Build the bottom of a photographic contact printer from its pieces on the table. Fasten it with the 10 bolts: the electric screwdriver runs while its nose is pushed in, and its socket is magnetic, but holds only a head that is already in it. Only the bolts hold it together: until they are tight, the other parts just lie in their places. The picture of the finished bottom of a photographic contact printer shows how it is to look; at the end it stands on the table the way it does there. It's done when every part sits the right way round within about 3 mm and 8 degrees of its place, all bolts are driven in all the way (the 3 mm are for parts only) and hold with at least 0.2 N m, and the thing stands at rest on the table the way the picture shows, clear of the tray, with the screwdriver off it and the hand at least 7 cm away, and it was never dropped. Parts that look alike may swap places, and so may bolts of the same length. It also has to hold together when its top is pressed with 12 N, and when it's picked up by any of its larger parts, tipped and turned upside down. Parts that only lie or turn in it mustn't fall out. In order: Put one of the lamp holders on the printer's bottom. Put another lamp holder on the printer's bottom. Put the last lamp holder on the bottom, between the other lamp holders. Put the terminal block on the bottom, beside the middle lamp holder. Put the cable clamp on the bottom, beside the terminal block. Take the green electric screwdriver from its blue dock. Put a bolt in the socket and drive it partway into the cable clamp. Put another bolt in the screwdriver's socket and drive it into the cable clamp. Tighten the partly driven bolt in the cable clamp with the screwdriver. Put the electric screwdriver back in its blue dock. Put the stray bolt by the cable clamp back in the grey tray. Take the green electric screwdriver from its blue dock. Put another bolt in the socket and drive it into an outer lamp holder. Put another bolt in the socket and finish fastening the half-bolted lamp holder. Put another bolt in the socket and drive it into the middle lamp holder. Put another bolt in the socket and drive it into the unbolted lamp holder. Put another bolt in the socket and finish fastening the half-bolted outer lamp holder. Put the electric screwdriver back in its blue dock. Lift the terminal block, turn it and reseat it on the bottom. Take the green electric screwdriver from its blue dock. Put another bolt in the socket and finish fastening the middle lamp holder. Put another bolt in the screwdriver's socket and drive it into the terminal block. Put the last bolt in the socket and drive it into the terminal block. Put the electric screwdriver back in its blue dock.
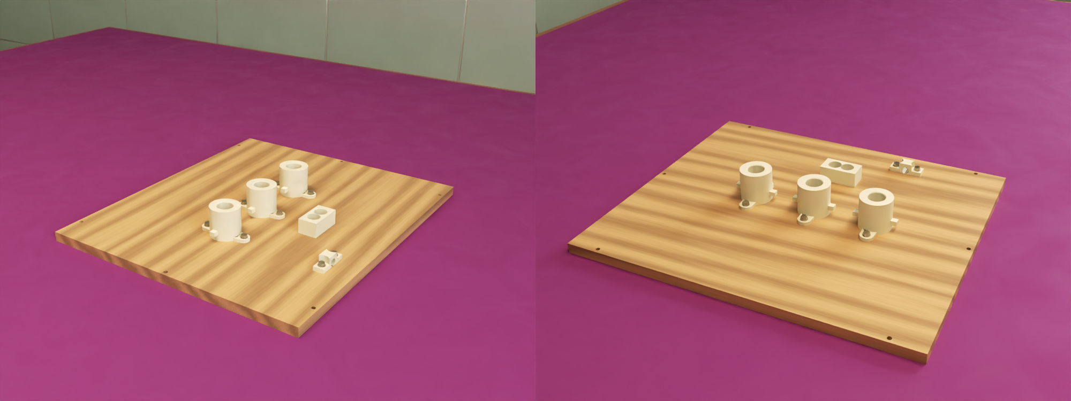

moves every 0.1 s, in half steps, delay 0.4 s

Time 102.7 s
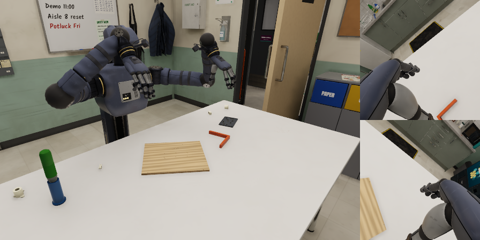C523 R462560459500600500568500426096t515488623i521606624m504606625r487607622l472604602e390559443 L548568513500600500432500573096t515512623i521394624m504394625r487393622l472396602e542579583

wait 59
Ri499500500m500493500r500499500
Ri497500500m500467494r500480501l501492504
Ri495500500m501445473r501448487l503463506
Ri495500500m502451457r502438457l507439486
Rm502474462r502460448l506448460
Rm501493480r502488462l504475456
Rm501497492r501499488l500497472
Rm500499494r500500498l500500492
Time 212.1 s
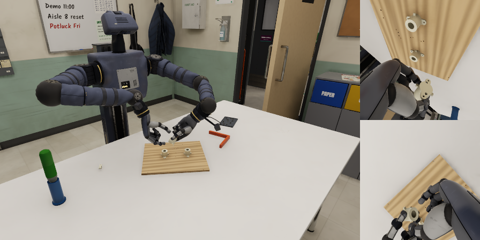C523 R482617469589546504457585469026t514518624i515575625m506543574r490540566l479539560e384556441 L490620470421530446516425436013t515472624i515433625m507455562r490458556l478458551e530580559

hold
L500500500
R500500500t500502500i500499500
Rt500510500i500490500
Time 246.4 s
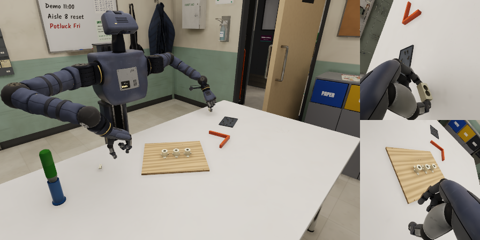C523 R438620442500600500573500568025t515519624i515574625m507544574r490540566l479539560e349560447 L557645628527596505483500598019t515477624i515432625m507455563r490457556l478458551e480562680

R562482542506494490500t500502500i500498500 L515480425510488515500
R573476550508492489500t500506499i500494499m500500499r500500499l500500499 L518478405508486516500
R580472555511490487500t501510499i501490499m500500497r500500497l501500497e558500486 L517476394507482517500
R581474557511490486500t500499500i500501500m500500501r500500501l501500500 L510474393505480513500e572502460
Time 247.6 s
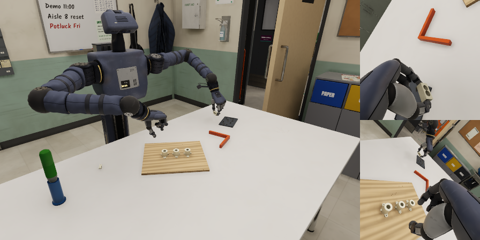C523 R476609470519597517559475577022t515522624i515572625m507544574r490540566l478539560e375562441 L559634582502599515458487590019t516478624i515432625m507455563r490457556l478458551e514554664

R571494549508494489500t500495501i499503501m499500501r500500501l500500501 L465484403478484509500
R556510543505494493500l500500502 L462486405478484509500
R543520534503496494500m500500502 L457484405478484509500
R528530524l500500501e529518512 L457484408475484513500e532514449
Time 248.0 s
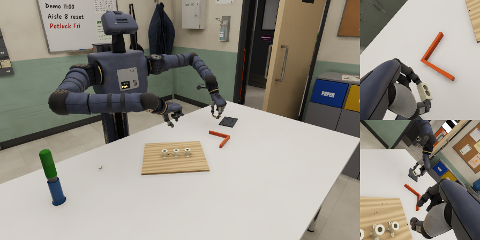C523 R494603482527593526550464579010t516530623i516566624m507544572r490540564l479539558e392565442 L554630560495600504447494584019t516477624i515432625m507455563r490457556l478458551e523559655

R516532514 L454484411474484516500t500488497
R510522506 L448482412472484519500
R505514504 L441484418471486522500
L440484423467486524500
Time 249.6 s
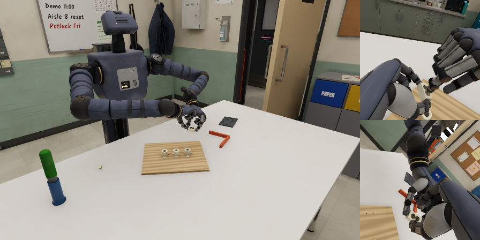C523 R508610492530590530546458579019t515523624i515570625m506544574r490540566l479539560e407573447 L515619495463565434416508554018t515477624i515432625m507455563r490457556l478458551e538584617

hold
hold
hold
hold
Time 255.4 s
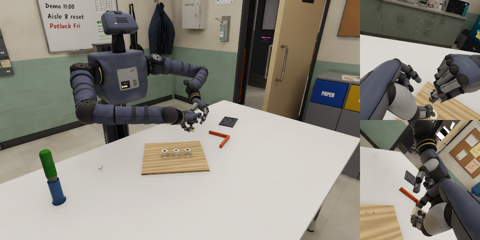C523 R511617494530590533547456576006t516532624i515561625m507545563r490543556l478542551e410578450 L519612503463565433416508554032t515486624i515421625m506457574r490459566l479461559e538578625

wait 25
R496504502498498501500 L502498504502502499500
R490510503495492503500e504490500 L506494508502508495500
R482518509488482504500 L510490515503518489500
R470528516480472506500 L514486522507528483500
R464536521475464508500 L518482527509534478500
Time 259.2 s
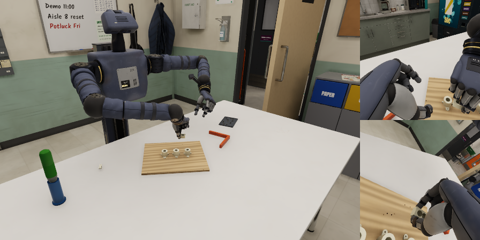C523 R497631500510599513512485598006t516532624i516560625m507545563r490543556l478542551e417573452 L525606513460582458450519585032t515486624i515421625m506457574r490459566l479461559e537561633

R489540506t500512496e508510507 L520528539514554466500
R497532499498498501500 L521538541513554464500
R502520499 L523542540513552464500
R502510499t501511497 L521540536511546469500
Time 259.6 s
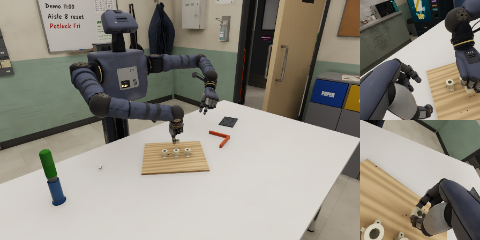C523 R490641503504600501492499600006t516532624i516560625m507545563r490543556l478542551e422573455 L530606521468592476485520597032t515486624i515421625m506457574r490459566l479461559e536559635

L517532529509540473500
R500500500 L512524523507530478500
L508516516506520486500
L505508509503512494500e502494495
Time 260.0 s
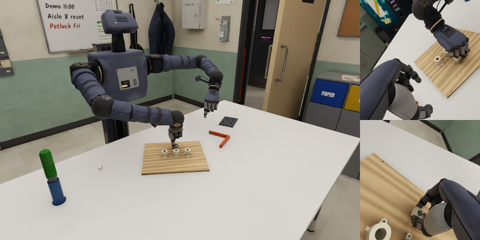C523 R490647503503600500490500600006t515532624i516561625m507545563r490543556l478542551e423575456 L536615530487599494526509596032t515486624i515421625m506457574r490459566l479461559e537560633

hold
hold
hold
hold
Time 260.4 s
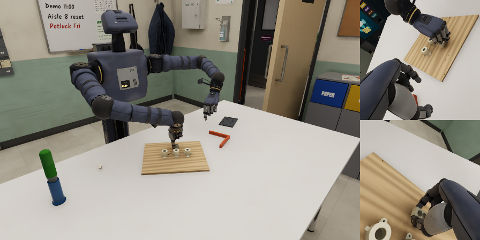C523 R490647503504600500490500600006t515532624i516560625m507545563r490543556l478542551e423576456 L539619535500600500545501589032t515486624i515421625m506457574r490459566l479461559e537561632

hold
L500500500
hold
Rt502512497
hold
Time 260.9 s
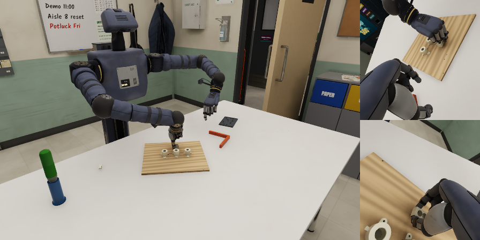C523 R490647503504600500490500600006t515532624i516560625m507545563r490543556l478542551e423575457 L539620535500600500546500589032t515486624i515421625m506457574r490459566l479461559e538560632

hold
R498502501500502500500
R499504503500504500500
R499508503503506501500
R501508502503506501500
R502506499
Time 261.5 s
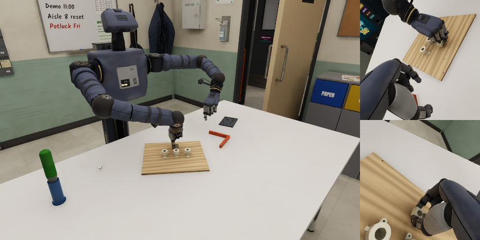C523 R490647503504600500490500600006t516532624i516561625m507545563r490543556l478542551e423575457 L539620535500600500546500589032t515486624i515421625m506457574r490459566l479461559e538560632

R500504500
R498504501
hold
R500502500
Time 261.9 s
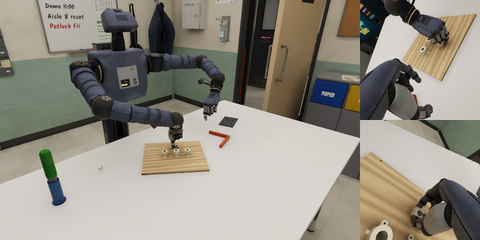C523 R490648503503600501494499600006t516532624i516561625m507545563r490543556l478542551e423576457 L539620535500600500546500589032t515486624i515421625m506457574r490459566l479461559e538560632

hold
hold
hold
hold
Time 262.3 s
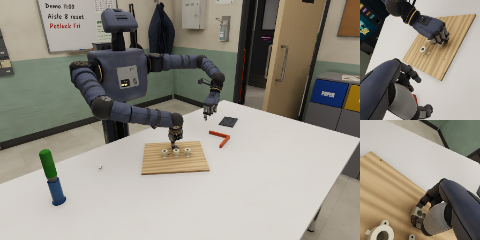C523 R490649503503600501494499600006t516532624i516561625m507545563r490543556l478542551e422576457 L539620535500600500546500589032t515486624i515421625m506457574r490459566l479461559e538560632

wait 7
Rt501510497i502490497
R500498500t500504499i500496499
Rt500499500i500501500
Rt500498500i500502500
Rt500497500i500503500
Rt500496500i499504500
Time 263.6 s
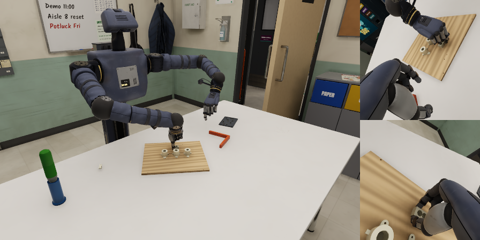C523 R490649503503600501494499600006t516532624i516561625m507545563r490543556l478542551e423577457 L539620535500600500546500589032t515486624i515421625m506457574r490459566l479461559e538560632

Rt500495500i500505500m500499504r500500503l500499503
Ri500504500r500499504
Ri500503500m500499508r500498507l501498506
Rm499499507l500499504
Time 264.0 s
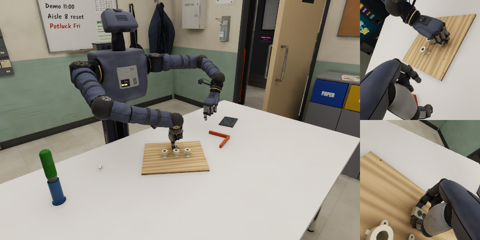C523 R490649503503600501494499600010t515529624i516563625m507545563r490543556l478542551e423576457 L539620535500600500546500589032t515486624i515421625m506457574r490459566l479461559e538560632

Rm499500506r500501503l500500503
Rm500500502r500500502l500500502
Rm500500502r500500502l501499502
Rr500499502l500500501
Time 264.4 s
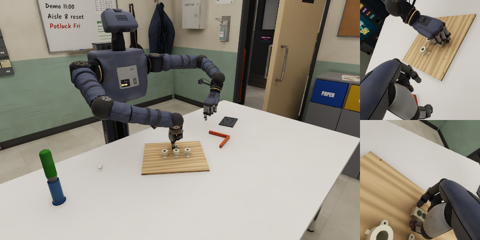C523 R490649503503600501494499600017t515525624i515568625m507544568r490541560l478540554e423576457 L539620535500600500546500589032t515486624i515421625m506457574r490459566l479461559e538560632

Rl500500501
hold
Rr500500501
hold
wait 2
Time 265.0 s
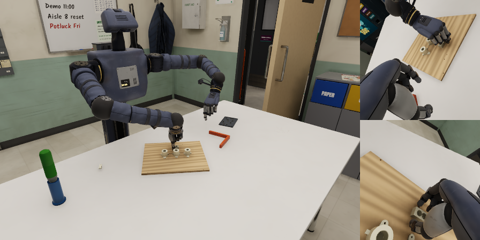C523 R490649503503600501494499600017t515524624i515570625m506543574r490540566l478539559e423576457 L539620535500600500546500589032t515486624i515421625m506457574r490459566l479461559e538560632

hold
hold
hold
R500500500
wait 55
R500496500
R499490498
R497478499
R495466498t500499500i500501500
R484458495499500498500
R468456487500500496500e463470472
R448460478502498490500t500498500i500501500
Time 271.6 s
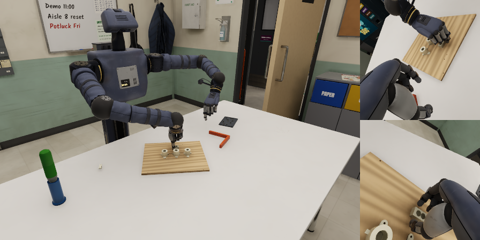C523 R490647503503600501494499600017t515524624i515570625m506543574r490541566l478539559e422576457 L539620535500600500546500589032t515486624i515421625m506457574r490459566l479461559e538560632

R427464468502498487500t500499500
R413468462502498486500t500497500i500503500e396478455
R406470458502498486500t500499500i500501500
R402474459502496486500t500496500i500504500
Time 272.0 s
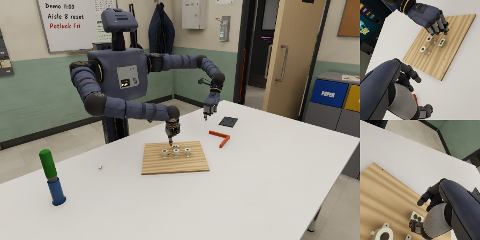C523 R485639501506600501494500600018t515524624i515571625m506543574r490541566l478539559e418571453 L539620535500600500546500589032t515486624i515421625m506457574r490459566l479461559e538560632

R400474459502496486500t500499500i500501500e372484483
R397482459502496486500t500496500i500504500
R399488458502498486500t500499500i499500500
R401498457502498486500t500497500i499502500e372494519
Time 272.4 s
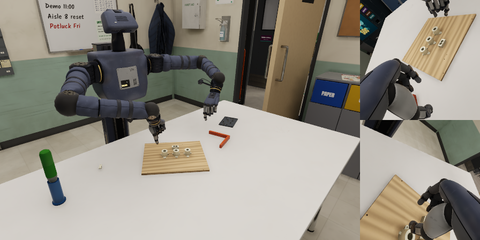C523 R467632493517599502493499600022t515521624i515573625m506543574r490541566l478539559e396567444 L539620535500600500546500589032t515486624i515421625m506457574r490459566l479461559e538561632

R405508457502496486500
R405516457502496486500
R402522459502498486500i500501500
R402522459502498486500e400484550
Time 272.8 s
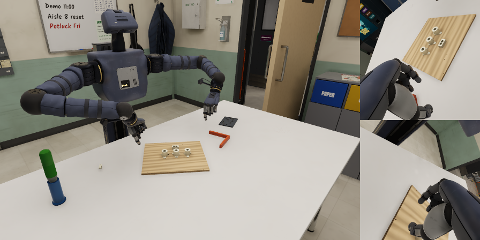C523 R446628485528596503491500600026t515519624i515576626m506543574r490541566l478539559e367565442 L539620535500600500546500589032t515486624i515421625m506457574r490459566l479461559e538561632

R405522459502496486500
R413522462502496486500
R423520465501498488500
R442512471501498493500
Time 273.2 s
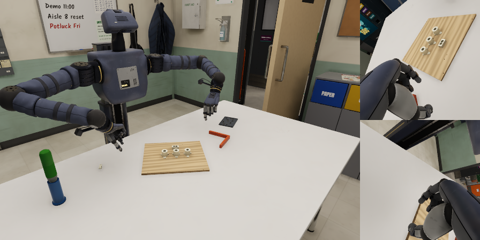C523 R426631476539592505489500599028t515517624i515577626m506543574r490541566l478539559e341564450 L539620535500600500546500589032t515486624i515421625m506457574r490459566l479461559e538561632

R459508481500498496500
R477506490
R492502497500500500500
hold
